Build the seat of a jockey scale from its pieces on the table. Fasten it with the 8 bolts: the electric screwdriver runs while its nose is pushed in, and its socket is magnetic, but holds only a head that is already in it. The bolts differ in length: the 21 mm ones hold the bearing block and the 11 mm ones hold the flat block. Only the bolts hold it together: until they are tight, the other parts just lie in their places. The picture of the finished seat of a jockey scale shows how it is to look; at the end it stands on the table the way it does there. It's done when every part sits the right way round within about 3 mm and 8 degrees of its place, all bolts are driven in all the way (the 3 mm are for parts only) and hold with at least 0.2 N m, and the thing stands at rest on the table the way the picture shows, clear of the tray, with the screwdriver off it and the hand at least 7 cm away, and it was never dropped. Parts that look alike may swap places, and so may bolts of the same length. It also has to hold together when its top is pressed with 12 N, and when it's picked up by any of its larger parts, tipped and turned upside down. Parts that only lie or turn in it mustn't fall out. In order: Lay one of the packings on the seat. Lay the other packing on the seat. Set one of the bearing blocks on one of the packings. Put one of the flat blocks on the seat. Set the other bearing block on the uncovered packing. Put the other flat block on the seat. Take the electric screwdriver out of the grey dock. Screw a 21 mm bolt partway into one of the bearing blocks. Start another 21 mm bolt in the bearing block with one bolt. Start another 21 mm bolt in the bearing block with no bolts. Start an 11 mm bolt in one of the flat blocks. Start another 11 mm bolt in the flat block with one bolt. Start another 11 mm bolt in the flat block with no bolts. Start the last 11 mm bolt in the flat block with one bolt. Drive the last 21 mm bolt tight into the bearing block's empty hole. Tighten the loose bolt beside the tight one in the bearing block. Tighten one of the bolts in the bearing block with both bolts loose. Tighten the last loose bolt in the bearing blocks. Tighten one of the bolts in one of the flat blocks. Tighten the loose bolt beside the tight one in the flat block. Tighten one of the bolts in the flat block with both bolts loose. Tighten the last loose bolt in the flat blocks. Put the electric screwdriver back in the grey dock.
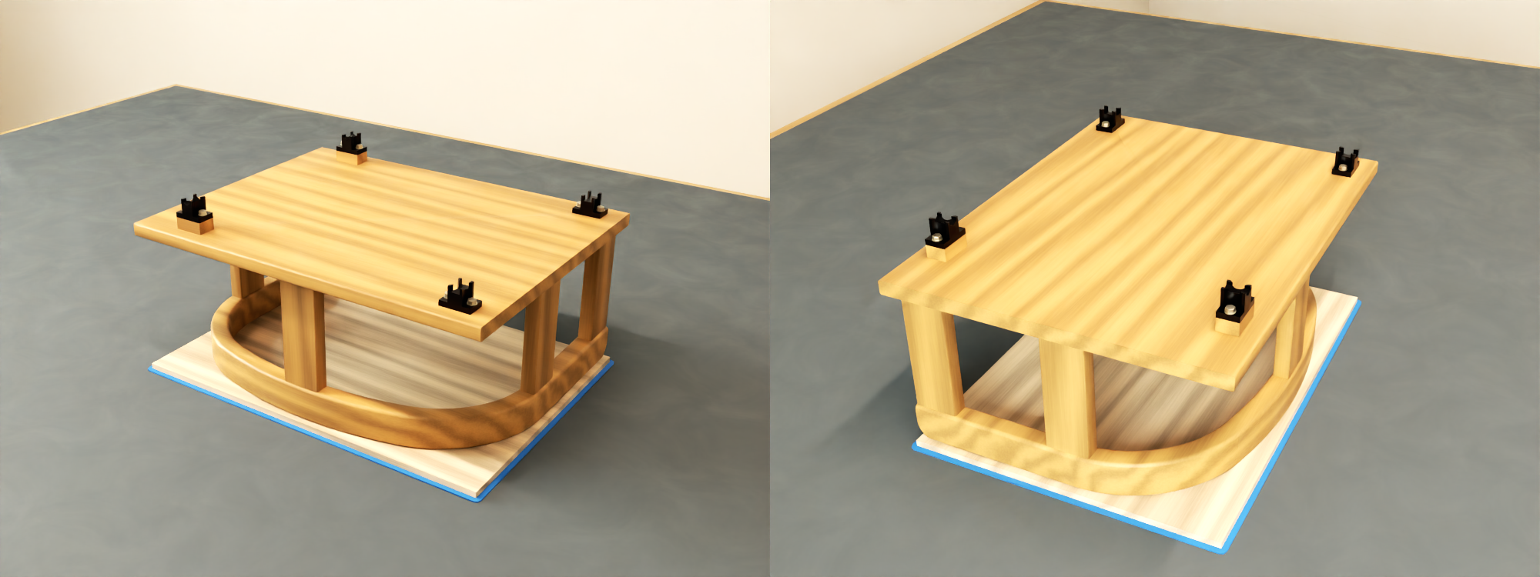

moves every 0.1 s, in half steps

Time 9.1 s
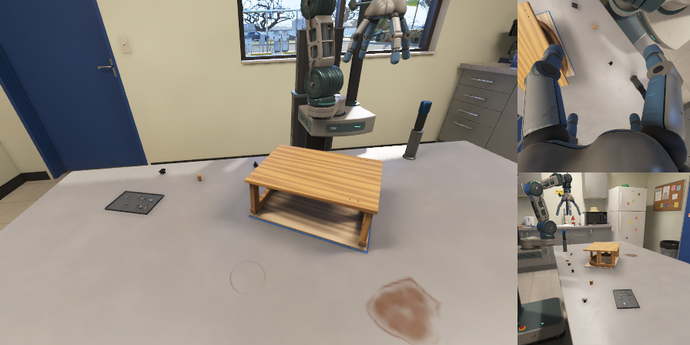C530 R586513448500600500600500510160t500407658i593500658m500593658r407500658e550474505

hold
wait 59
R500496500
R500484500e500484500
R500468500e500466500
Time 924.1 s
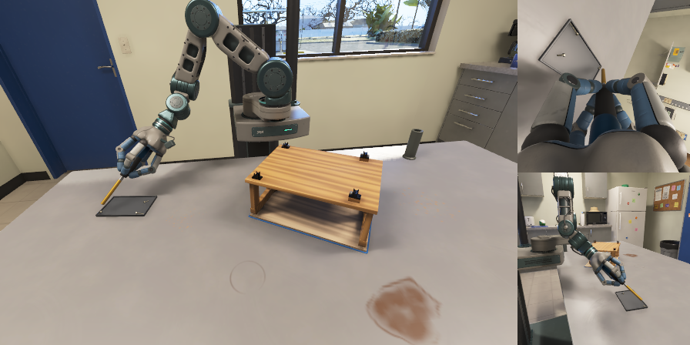C530 R391582406446561442419443515016t500483654i518500655m500518655r482500655e458482454

R466456480532500473500t501519489i469498478m503468477r531498478
R463456477532502473500t501519489i469498478m503468477r531498478
R463460477532502473500t501519489i469498478m503468477r531498478
R462464475532500473500t501519489i469498478m503468476r531498478
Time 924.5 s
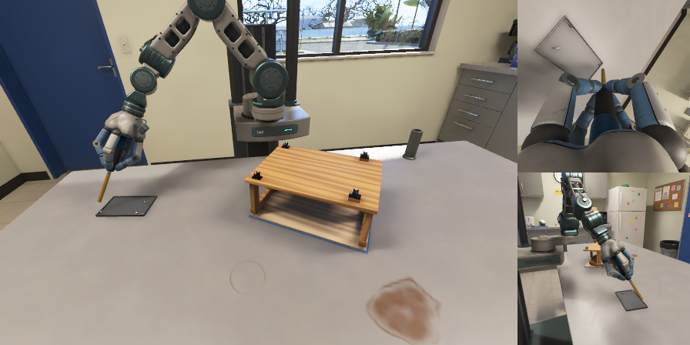C530 R384574402461582459409459504016t500483654i518500655m500518655r482500655e462474444

R462468473530500473500t501519489i469498478m503468476r531498478
R463470471530500473500t501519489i469498478m503468477r531498478
R462474469530500473500t501519489i469498478m503468477r531498478
R458478468530500473500t501519489i469498478m503468476r531498478
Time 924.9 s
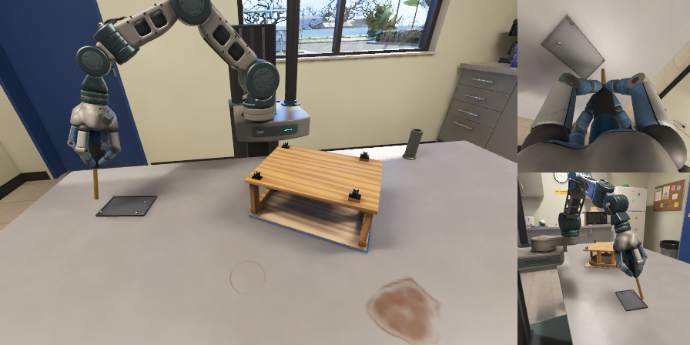C530 R377568396480596479402479497016t500483654i518500655m500518655r482500655e451478436

R456482468530500473500t501519489i469498478m503468476r531498478
R459486470529500476500t501519489i469498478m503468476r531498478
R471492479520498482500t501519489i469498478m503468476r531498478
R486496485511498489500t501519489i469498478m503468476r531498478
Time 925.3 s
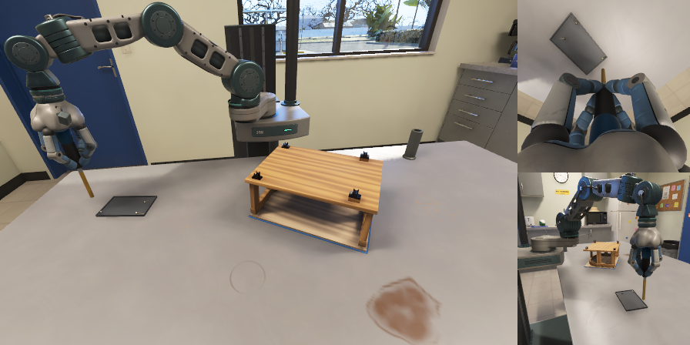C530 R369565391498600498400498495016t500483654i518500655m500518655r482500655e433490427

Rt501519489i469498478m503468476r531498478
Rt501519489i469498478m503468476r531498478
Rt501519489i469498478m503468476r531498478
Rt501519489i469498478m503468476r531498478
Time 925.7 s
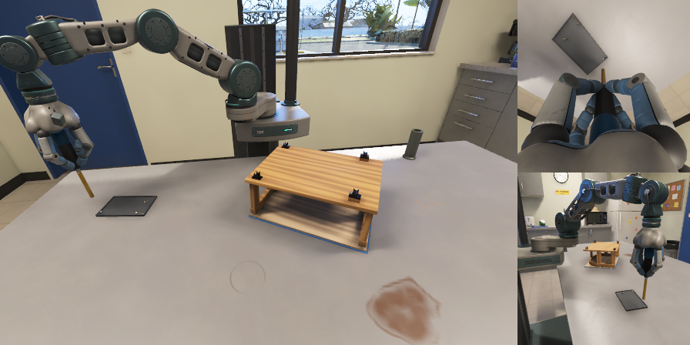C530 R368565390500600500400500494016t500483654i518500655m500518655r482500655e430492426

Rt501519489i469498478m503468476r531498478
Rt501519489i469498478m503468476r531498478
Rt501519489i469498478m503468476r531498478
Rt501519489i469498478m503468476r531498478
Rt501519489i469498478m503468476r531498478
Rt501519489i469498478m503468476r531498478
Rt501519489i469498478m503468476r531498478
Rt501519489i469498478m503468476r531498478
Rt501519489i469498478m503468476r531498478
Rt501519489i469498478m503468476r531498478
Rt501519489i469498478m503468476r531498478
Rt501519489i469498478m503468476r531498478
Rt501519489i469498478m503468476r531498478
Rt501519489i469498478m503468476r531498478
Rt501519489i469498478m503468476r531498478
Rt501519489i469498478m503468476r531498478
Rt501519489i469498478m503468476r531498478
Rt501519489i469498478m503468476r531498478
Rt501519489i469498478m503468476r531498478
Rt501519489i469498478m503468476r531498478
Rt501519489i469498478m503468476r531498478
Rt501519489i469498478m503468476r531498478
Rt501519489i469498478m503468476r531498478
Rt501519489i469498478m503468476r531498478
Rt501519489i469498478m503468476r531498478
Rt501519489i469498478m503468476r531498478
Rt501519489i469498478m503468476r531498478
Rt501519489i469498478m503468476r531498478
Rt501519489i469498478m503468476r531498478
Rt501519489i469498478m503468476r531498478
Rt501519489i469498478m503468476r531498478
Rt501519489i469498478m503468476r531498478
Rt501519489i469498478m503468476r531498478
Rt501519489i469498478m503468476r531498478
Rt501519489i469498478m503468476r531498478
Rt501519489i469498478m503468476r531498478
Rt501519489i469498478m503468476r532498478
Rt501519489i469498478m503468476r532498478
Rt501519489i469498478m503468476r531498478
Rt501519489i469498478m503468476r531498478
Rt501519489i469498478m503468476r531498478
Rt501519489i469498478m503468476r531498478
Rt501519489i469498478m503468476r531498478
Rt501519489i469498478m503468476r531498478
Rt501519489i469498478m503468476r531498478
Rt501519489i469498478m503468476r531498478
Rt501519489i469498478m503468476r531498478
Rt501519489i469498478m503468476r531498478
Rt501519489i469498478m503468476r531498478
Rt501519489i469498478m503468476r531498478
Rt501519489i469498478m503468476r531498478
Rt501519489i469498478m503468476r531498478
Rt501519489i469498478m503468476r531498478
Rt501519489i469498478m503468476r531498478
Rt501519489i469498478m503468476r531498478
Rt501519489i469498478m503468476r531498478
Rt501519489i469498478m503468476r531498478
Rt501519489i469498478m503468476r531498478
R500498500500504500500t501519489i469498478m503468476r531498478
R500500500500508500500t501519489i469498478m503468476r531498478
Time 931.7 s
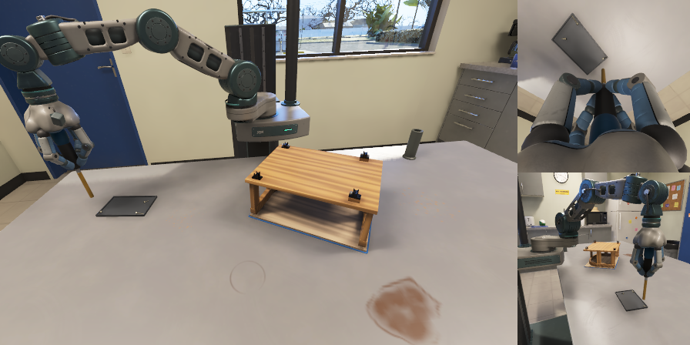C530 R368565390500600500400500496016t500483654i518500655m500518655r482500655e430492426

R504504501500524500500t501519489i469498478m503468476r531498478
R509508502500546500500t501519489i469498478m503468476r531498478
R511510503501564502500t501519489i469498478m503468476r531498478
R513514503501578502500t501519489i469498478m503468476r531498478
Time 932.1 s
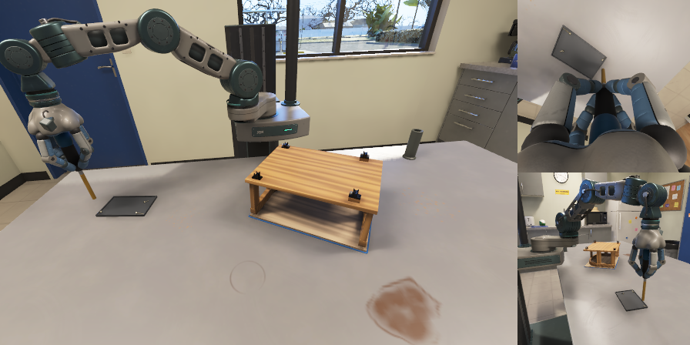C530 R370567390500600500404500527016t500483654i518500655m500518655r482500655e432492425

R515516502500584500500t501519489i469498478m503468476r531498478
R518518504500584500500t501519489i469498478m503468476r531498478
R515518502500572500500t501519489i469498478m503468476r531498478
R511516501500554500500t501519489i469498478m503468476r531498478
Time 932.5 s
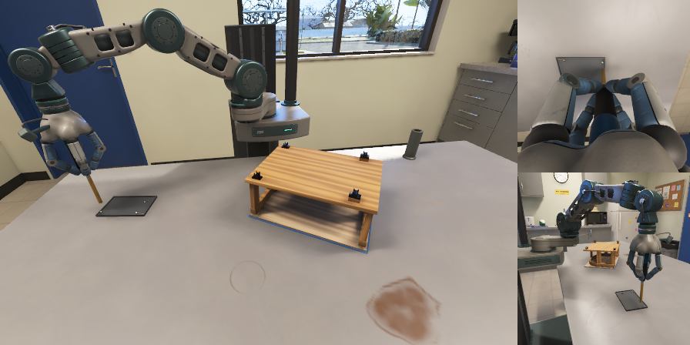C530 R373571391500600500436500577016t500483654i518500655m500518655r482500655e435492425

R507512502500532500500t501519489i469498478m503468476r531498478
R504506501500514500500t501519489i469498478m503468476r531498478
R502500499t501519489i469498478m503468476r531498478
Rt501519489i469498478m503468476r531498478
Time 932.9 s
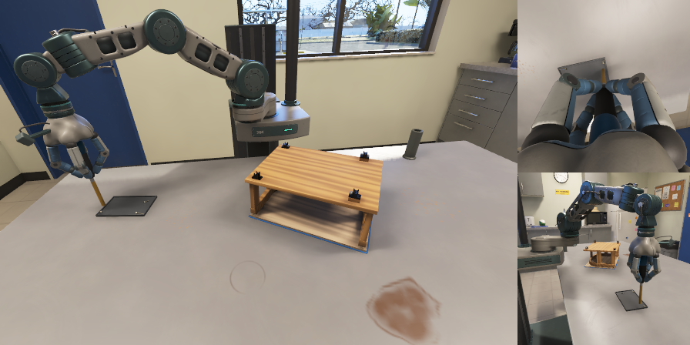C530 R374574391500600500448500586016t500483654i518500655m500518655r482500655e435493424

Rt501519489i469498478m503468476r531498478
Rt501519489i469498478m503468476r531498478
Rt501519489i469498478m503468476r531498478
Rt501519489i469498478m503468476r531498478
Rt501519489i469498478m503468476r531498478
Rt501519489i469498478m503468476r531498478
Rt501519489i469498478m503468476r531498478
Rt501519489i469498478m503467476r531498478
Rt501519489i469498478m503467476r531498478
Rt501519489i469498478m503468476r532498478
Rt501519489i469498478m503468476r532498478
Rt501519489i469498478m503468476r531498478
Rt501519489i469498478m503467476r531498478
Rt501519489i469498478m503467476r531498478
Rt501519489i469498478m503467476r531498478
Rt501519489i469498478m503468476r532498478
Rt501519489i469498478m503468476r532498478
Rt501519489i469498478m503467476r531498478
Rt501519489i469498478m503467476r531498478
Rt501519489i469498478m503467476r531498478
Rt501519489i469498478m503467476r532498478
Rt501519489i469498478m503467476r532498478
Rt501519489i469498478m503467476r531498478
Rt501519489i469498478m503467476r531498478
Rt501519489i469498478m503467476r531498478
Rt501519489i469498478m503467476r532498478
Rt501519489i469498478m503467476r532498478
Rt501519489i469498478m503467476r531498478
Rt501519489i469498478m503467476r531498478
Rt501519489i469498478m503467476r531498478
Rt501519489i469498478m503467476r532498478
Rt501519489i469498478m503467476r532498478
Rt501519489i469498478m503467476r532498478
Rt501519489i469498478m503467476r531498478
Rt501519489i469498478m503467476r531498478
Rt501519489i469498478m503467476r531498478
Rt501519489i469498478m503467476r532498478
R499498496t501519489i469498478m503467476r532498478
R497500490t501519489i469498478m503467476r532498478
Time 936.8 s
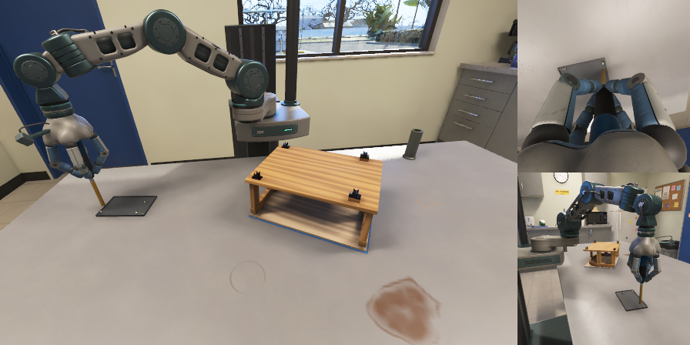C530 R374574391500600500448500585016t500483654i518500655m500518655r482500655e435493424

R496504485t501519489i469498478m503467476r531498478
R495506481t501519489i469498478m503467476r531498478
R498506484t501519489i469498478m503467476r531498478
R498504492t501519489i469498478m503467476r532498478
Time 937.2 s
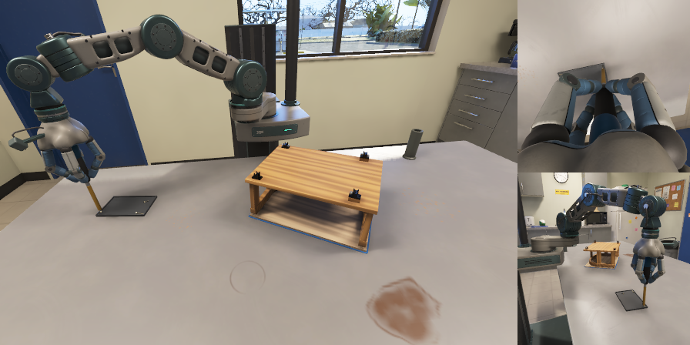C530 R373575387500600500448500585016t500483654i518500655m500518655r482500655e433495423

Rt501519489i469498478m503467476r532498478
Rt501519489i469498478m503467476r532498478
Rt501519489i469498478m503467476r531498478
Rt501519489i469498478m503467476r531498478
Rt501519489i469498478m503467476r532498478
Rt501519489i469498478m503467476r532498478
R502500501t501519489i469498478m503467476r532498478
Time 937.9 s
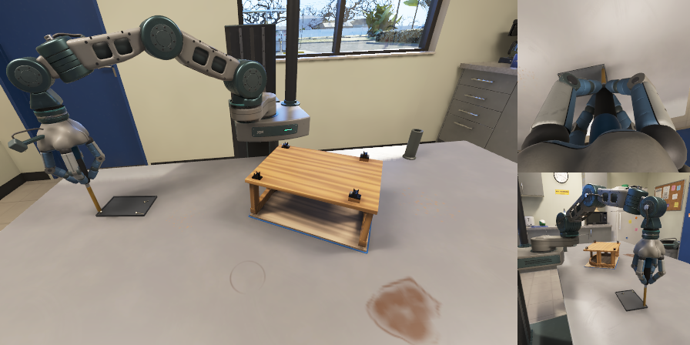C530 R373575387500600500448500585016t500483654i518500655m500518655r482500655e433496423

R502502501t501519489i469498478m503467476r531498478
R500504500t501519489i469498478m503467476r531498478
R500504500t501519489i469498478m503467476r532498478
R500504500t501519489i469498478m503467476r532498478
